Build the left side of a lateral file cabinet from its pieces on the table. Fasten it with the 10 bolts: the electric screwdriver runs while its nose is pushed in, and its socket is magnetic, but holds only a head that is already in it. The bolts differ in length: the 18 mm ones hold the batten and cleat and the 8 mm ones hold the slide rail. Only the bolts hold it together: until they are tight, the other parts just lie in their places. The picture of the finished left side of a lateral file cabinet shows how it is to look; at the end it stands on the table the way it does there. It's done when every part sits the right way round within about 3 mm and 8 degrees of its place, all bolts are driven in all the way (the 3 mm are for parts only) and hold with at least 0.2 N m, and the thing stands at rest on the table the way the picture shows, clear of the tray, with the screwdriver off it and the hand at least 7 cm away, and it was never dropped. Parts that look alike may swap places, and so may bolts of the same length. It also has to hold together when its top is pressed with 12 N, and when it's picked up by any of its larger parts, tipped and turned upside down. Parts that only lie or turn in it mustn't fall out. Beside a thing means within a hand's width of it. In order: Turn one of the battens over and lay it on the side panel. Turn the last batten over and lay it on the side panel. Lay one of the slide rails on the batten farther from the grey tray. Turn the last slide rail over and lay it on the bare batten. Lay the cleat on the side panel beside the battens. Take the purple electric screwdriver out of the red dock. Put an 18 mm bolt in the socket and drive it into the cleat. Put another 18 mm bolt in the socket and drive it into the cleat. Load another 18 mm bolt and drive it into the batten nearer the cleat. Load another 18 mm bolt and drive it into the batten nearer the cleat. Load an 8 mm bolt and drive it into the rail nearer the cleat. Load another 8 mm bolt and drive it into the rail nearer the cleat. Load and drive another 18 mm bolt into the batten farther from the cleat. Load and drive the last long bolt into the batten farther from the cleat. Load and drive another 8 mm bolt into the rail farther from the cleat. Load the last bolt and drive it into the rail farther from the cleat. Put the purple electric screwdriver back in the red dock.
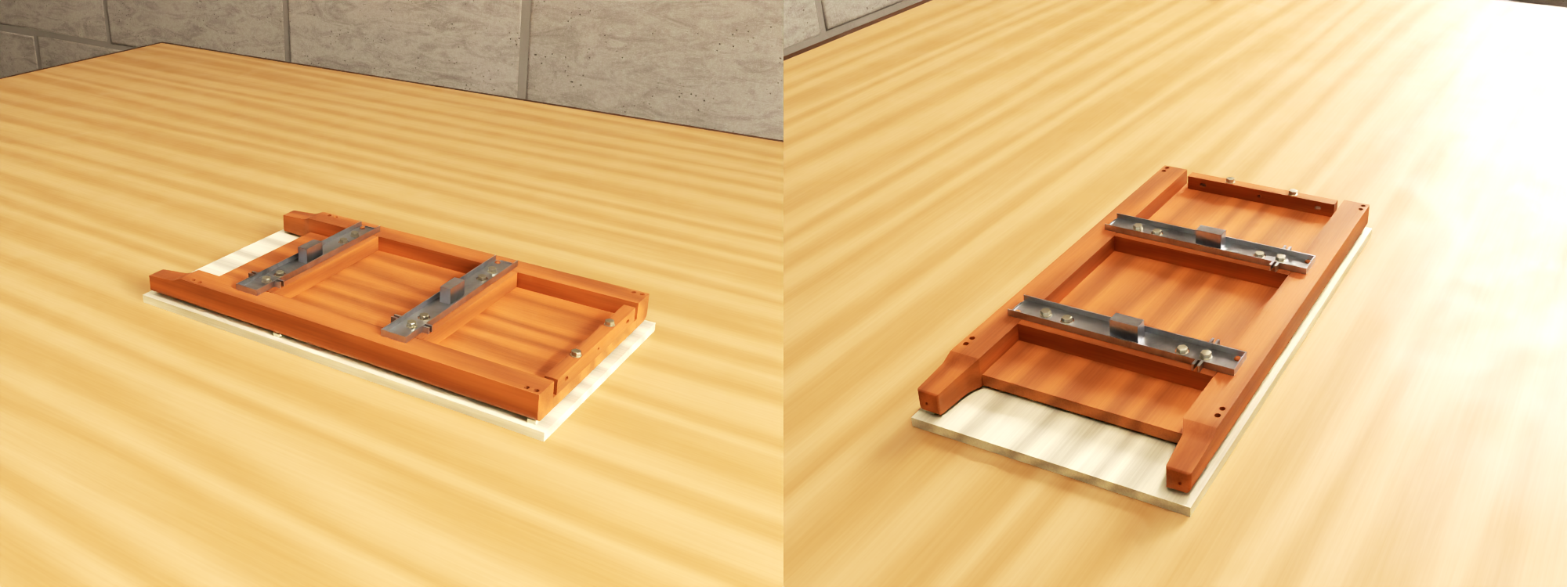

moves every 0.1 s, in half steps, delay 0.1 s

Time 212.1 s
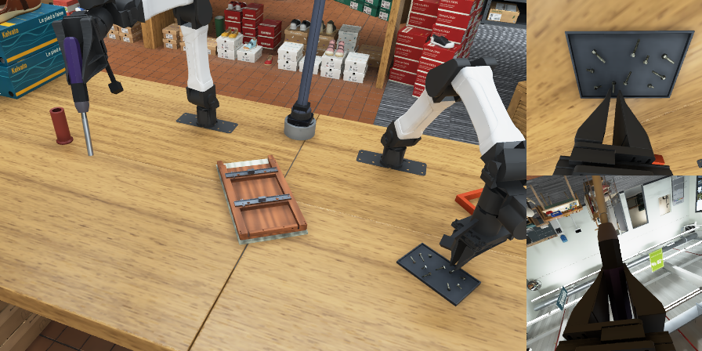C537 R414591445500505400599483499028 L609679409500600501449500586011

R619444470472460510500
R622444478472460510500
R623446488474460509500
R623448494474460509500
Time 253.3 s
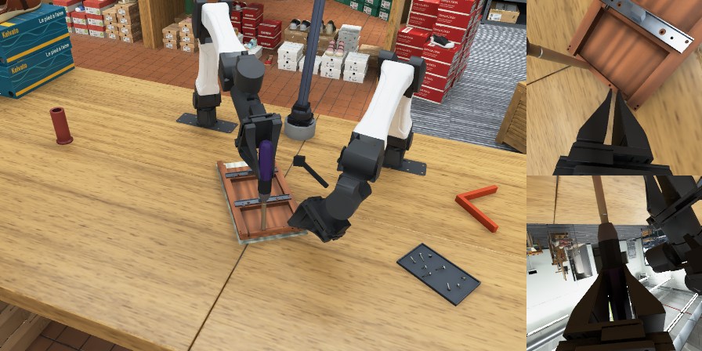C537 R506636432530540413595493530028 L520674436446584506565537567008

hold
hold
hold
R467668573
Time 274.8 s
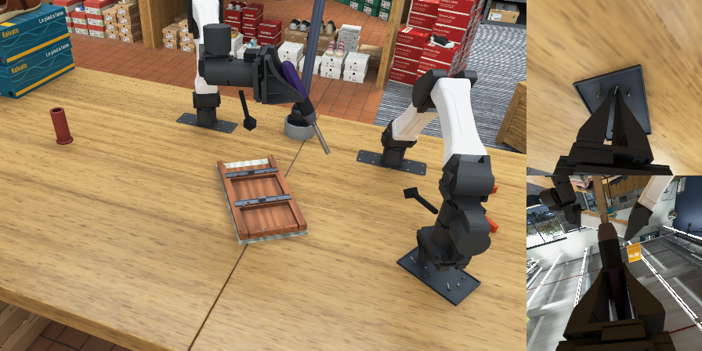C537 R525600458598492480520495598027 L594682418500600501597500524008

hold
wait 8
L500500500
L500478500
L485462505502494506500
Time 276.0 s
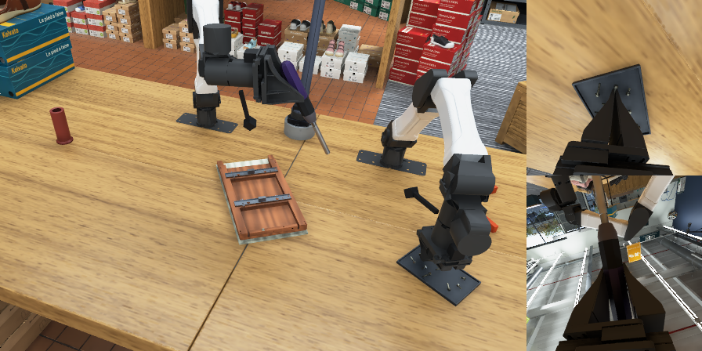C537 R525600458598492480520495598027 L593681418500600501597500524001

L452462519503478520500
L423466534506464534500
L408470539510458541500
L403472543515456543500
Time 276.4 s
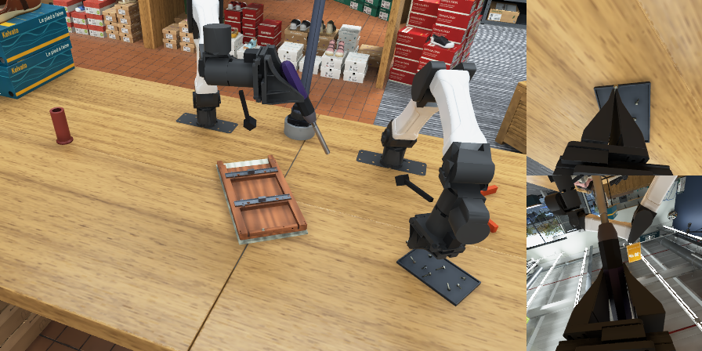C537 R525600458598492480520495598027 L583675423484599504590513541001

L406470546520456544500
L411466549524456543500
L418462549526458542500
L422458549530460542500
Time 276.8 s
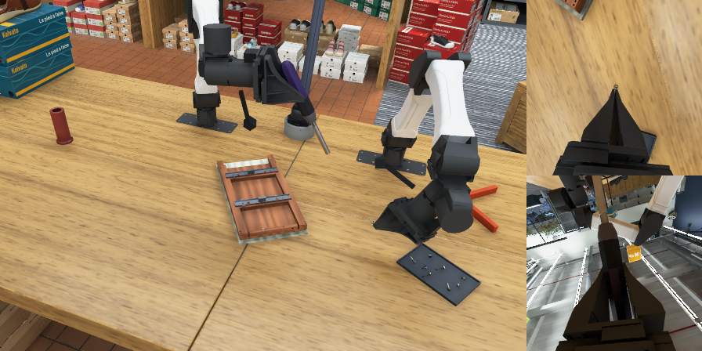C537 R525600458598492480520495598027 L565669432454588509567528569001

L431454550534462541500
L439452549538464540500
L445450549542466540500
L453448547544470540500
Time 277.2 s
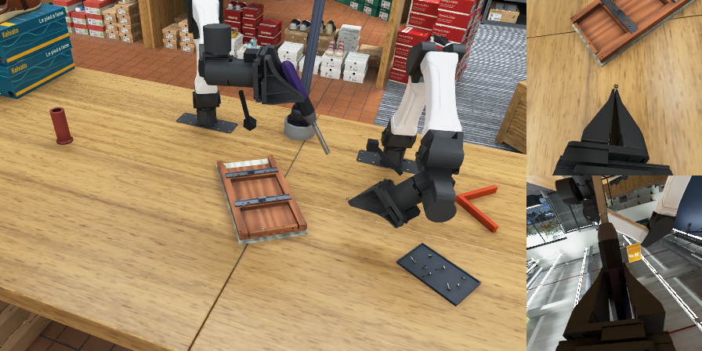C537 R525600458598492480520495598027 L552660442429569513539523589001

L463448545543474536500
L472452542539478533500
L479458535535482528500
L482462526526488520500
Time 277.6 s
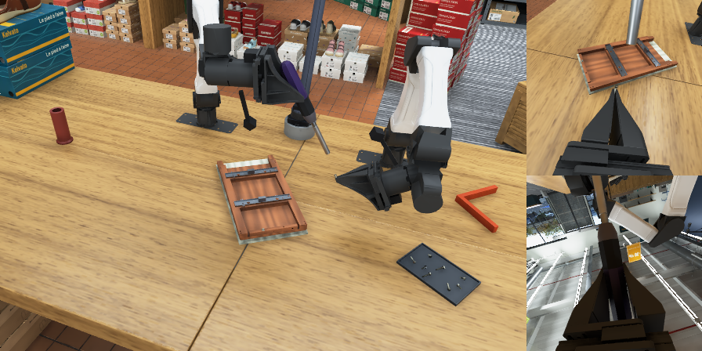C537 R525600458598492480520495598027 L545651451412545516519502598001

L483460517515494514500
L484462510
L487468507
L489476504
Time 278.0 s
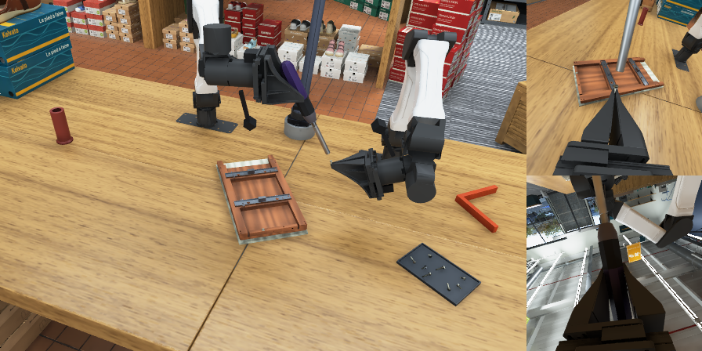C537 R525600458598492480520495598027 L542644454409537517515493599001

L494484500
L497490499
hold
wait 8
L497490499
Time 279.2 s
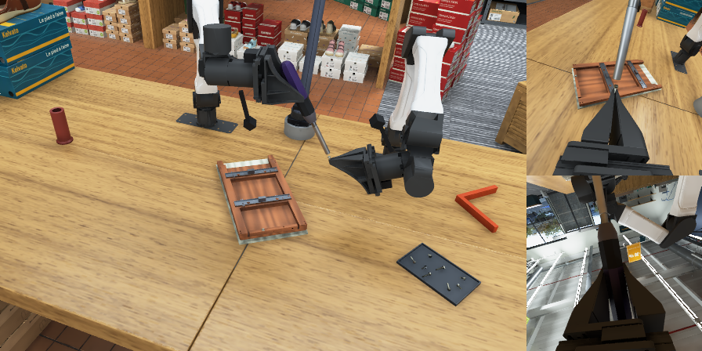C537 R525600458598492480520495598027 L541643454409537517515493599001

L497488497
L499486496
L499484498
L498484501
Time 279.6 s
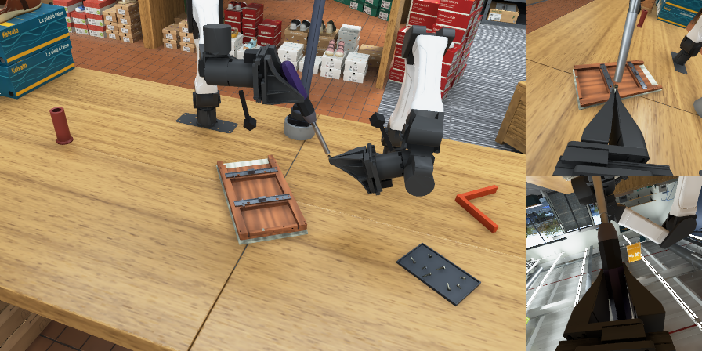C537 R525600458598492480520495598027 L541641453409537516515493599001

L500486500
L498490501
L494492502
L494492500
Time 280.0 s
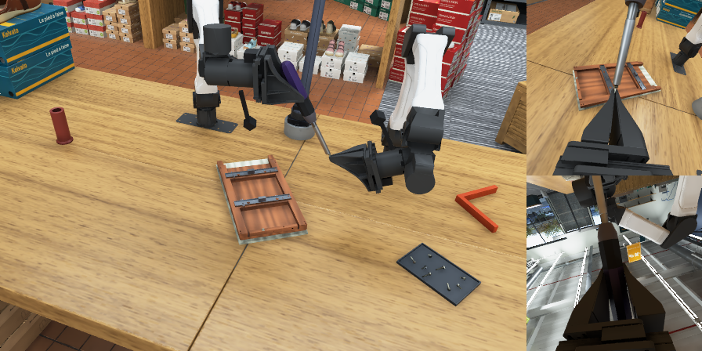C537 R525600458598492480520494598027 L541640454409537517515493599001

L492492501
L492492501
L492490501
R503474503489500498500 L494492502495500498500
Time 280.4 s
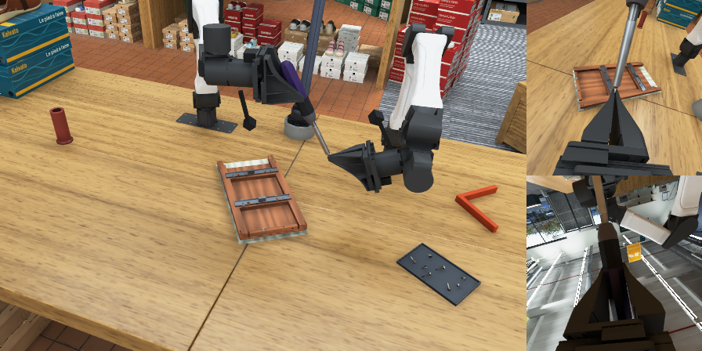C537 R525600458598492480520495598027 L540640453409537517515492599001

R506482504493500498500 L495492504493502492500
R506484504493498498500 L495490504493502487500
R506484504493498498500 L496486501495502487500
L498484501495502485500
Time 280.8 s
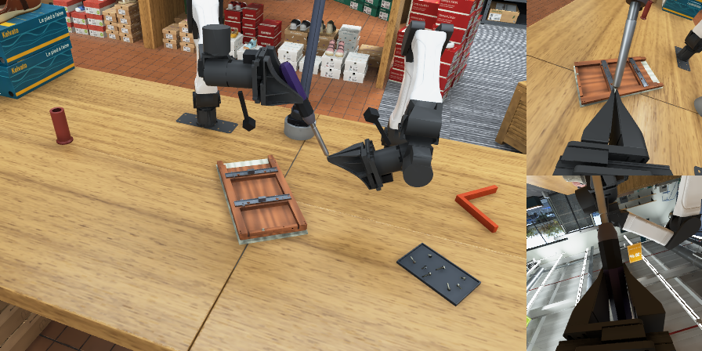C537 R524601458598492480520494598027 L540641454412546515514493599001

R506478504490500497500 L498484501495500485500
L498484501494500489500
hold
R506480504
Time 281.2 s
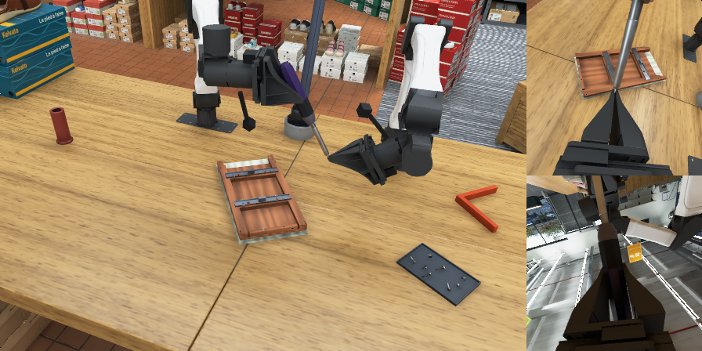C537 R525601458598492480520494598027 L540640454418556514513494599001

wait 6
R506480504493504498500 L496482501
R508482506499510496500 L494478502498502507500
R510482505504520494500
R510482503511528494500 L494478500496502508500
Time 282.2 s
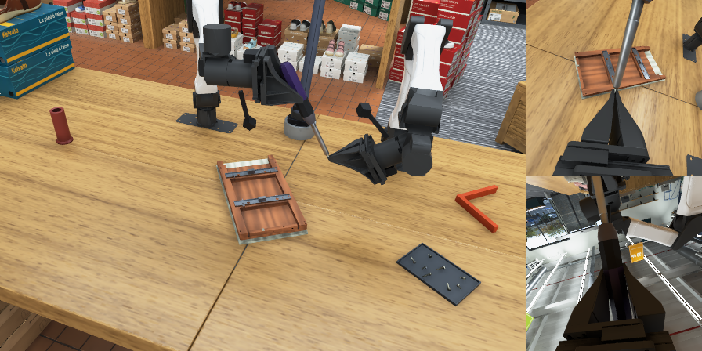C537 R525601458597492477522492597027 L540640454418556515513493599001

R510480503513532493500
R510480505513534493500
R510478505514534493500 L494478500
R510476505514534491500
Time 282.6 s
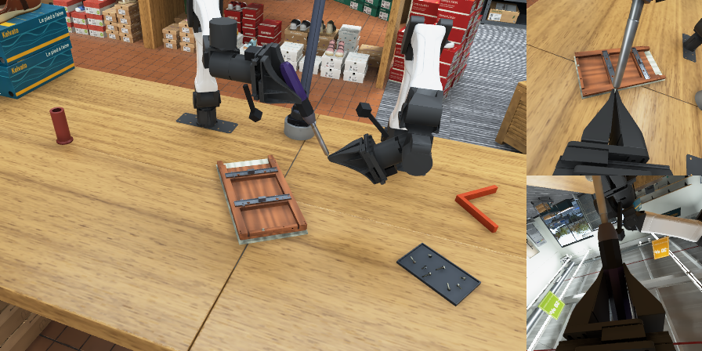C537 R525600458589494455543479588027 L540640454419556515513493599001

R510474505514534491500
R511474507514532491500
R511472507513532489500
R508470506513532489500
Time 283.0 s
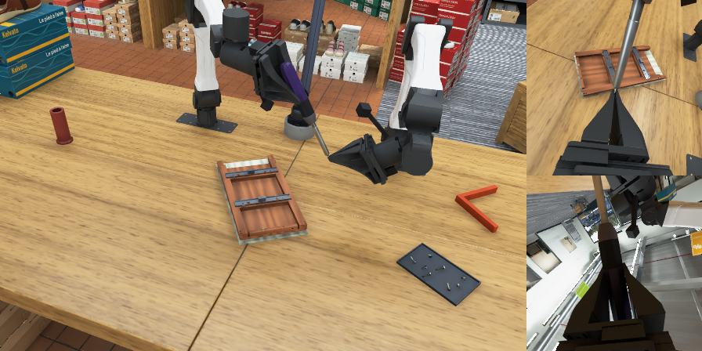C537 R525600457575500434563466570027 L540640454419556515513493599001

R508470506510530488500
R508470506510526488500
R509470507507520489500
hold
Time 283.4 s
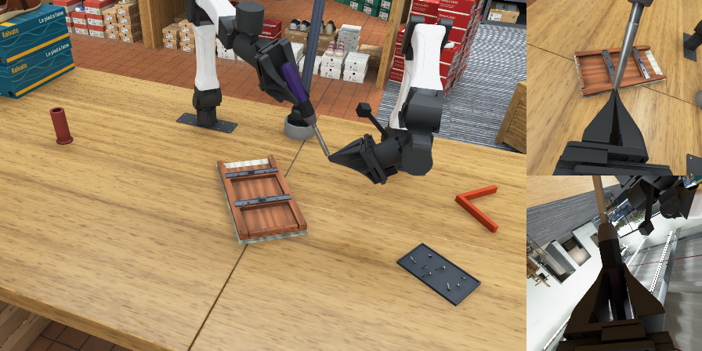C537 R524601457557507418576456549027 L541640454419557514513493599000

R506458506491500493500 L494482500496502508500
R498438501483500489500 L499492498499500503500
R496420499478502487500 L502500499499500498500
R496404501473502484500 L502508499499500496500
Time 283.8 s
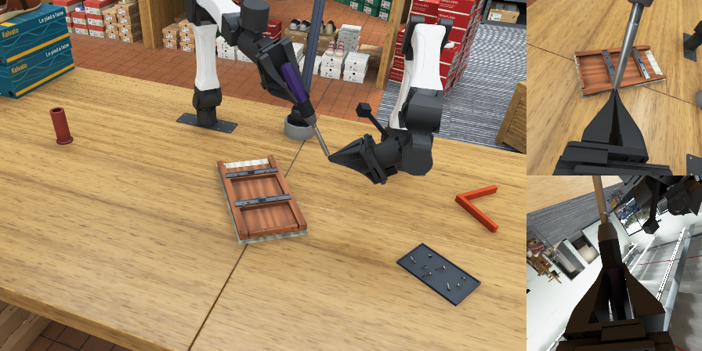C537 R524600456552509415578454543027 L541641453419557514513493599001

R496396501472502482500 L502510499500500494500
L503510501
hold
R497396503471502483500
hold
hold
R494396500
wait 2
R497402503473502484500 L504508501501500496500
R501420504478500487500 L501500502500500500500
R501432502481500490500 L499496503499502503514
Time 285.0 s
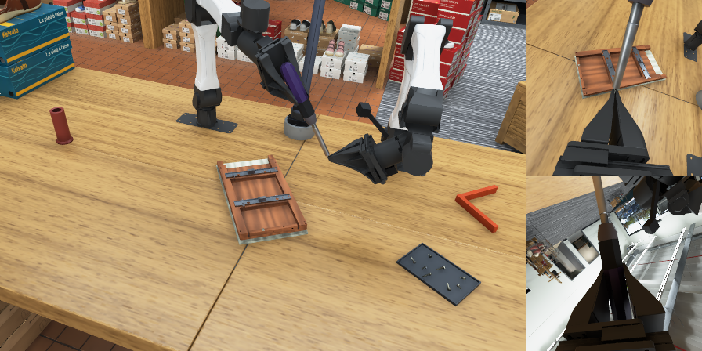C537 R524600456552509415578454543027 L541640453419557514513494599001

R498432501 L500494500499500503513
R498432501
L500496500500500500500
hold
hold
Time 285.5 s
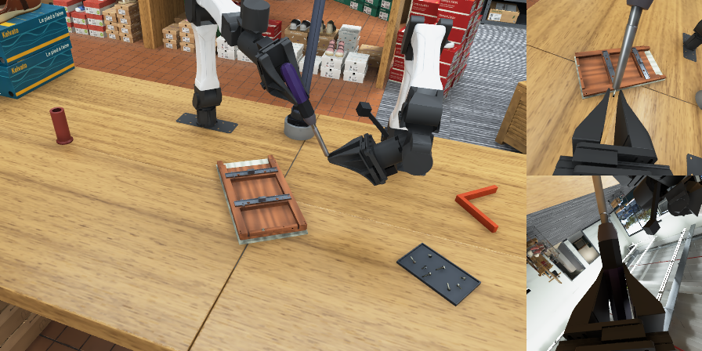C537 R524601456552510415578455543027 L541640454419556515513494599014

hold
hold
hold
hold
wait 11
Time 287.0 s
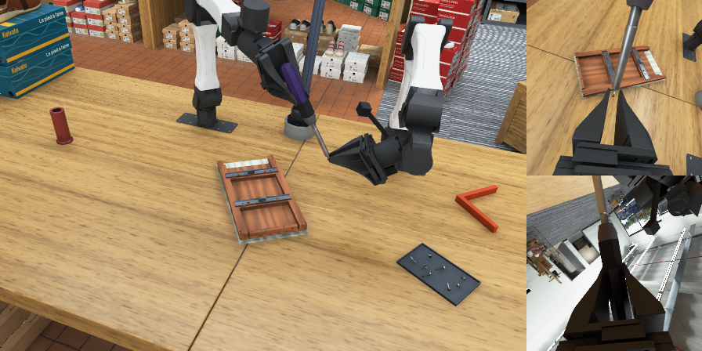C537 R524601456552510415578455543027 L541640454419556514513494599014

hold
hold
hold
hold
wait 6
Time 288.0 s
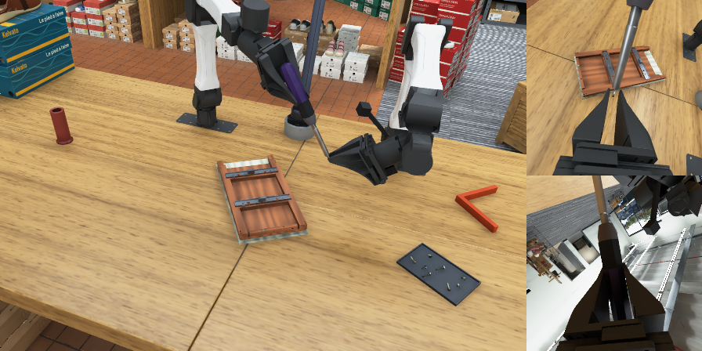C537 R524601456552510415578455543027 L541640454419556514513494599014

hold
hold
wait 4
L510490499
L532478495
